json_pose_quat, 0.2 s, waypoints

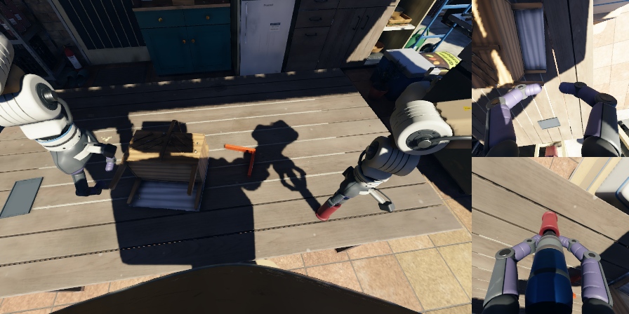R 321 -303 132, 3 2 -100, -50 87 0, 22, tips 0 -21 145, 0 18 146. L 322 314 262, 0 0 -100, -100 7 0, 25, tips 0 21 130, 0 -21 131. Base. Head 0 55. Camera 89 0 686, 57 0 -82, 0 -100 0
{"right": {"position": [0.321, -0.303, 0.132], "rotation": [0.015, -0.258, 0.966, 0.004], "gripper": 0.022, "thumb": [0.000, -0.021, 0.145], "index": [0.000, 0.018, 0.146]}, "left": {"position": [0.322, 0.314, 0.262], "rotation": [0.002, -0.681, 0.733, 0.000], "gripper": 0.025, "thumb": [0.000, 0.021, 0.130], "index": [0.000, -0.021, 0.131]}, "base": [0.000, 0.000, 0.000], "head": [0.000, 0.959]}

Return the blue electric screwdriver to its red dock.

{"right": {"position": [0.321, -0.303, 0.130], "gripper": 0.008, "thumb": [0.000, 0.000, 0.135], "index": [0.000, -0.012, 0.131]}, "left": {"position": [0.322, 0.313, 0.262], "rotation": [0.001, -0.681, 0.732, -0.001]}, "base": [0.000, 0.000, -0.001], "head": [-0.006, 0.949]}
